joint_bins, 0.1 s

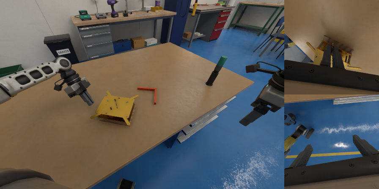R joints 80 63 -74 107 88 -98 -10, 423 -300 195, 0 0 -100, 79 -61 0, 108. L joints 47 66 -53 81 103 -90 110, 406 364 85, -17 -45 -88, 96 13 -25, 6. Torso joints 389. Base. Head 14 45. Camera 119 19 504, 69 17 -71, 24 -97 0

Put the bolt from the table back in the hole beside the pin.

128 128 128 128 128 128 128 250 125 127 131 123 139 124 115 1 128 128 128 128 128 128
